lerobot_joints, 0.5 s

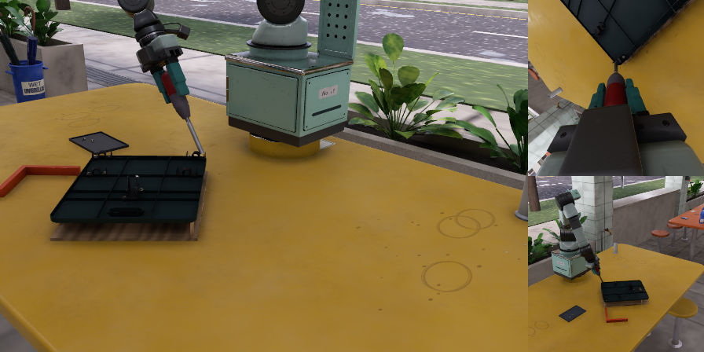R joints 48 34 27 132 20 34 -48, 303 -69 183, -6 50 -87, 11 -86 -50, 35. Camera 1030 854 479, -69 -61 -39, -67 74 2
{"j1.pos": 48.5, "j2.pos": 33.7, "j3.pos": 27.1, "j4.pos": 132.1, "j5.pos": 19.7, "j6.pos": 34.4, "j7.pos": -48.3, "grip.pos": 38}

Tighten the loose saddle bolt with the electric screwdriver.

{"j1.pos": 39.4, "j2.pos": 23.8, "j3.pos": 24.8, "j4.pos": 136.6, "j5.pos": 18.3, "j6.pos": 30.4, "j7.pos": -37.5, "grip.pos": 27}
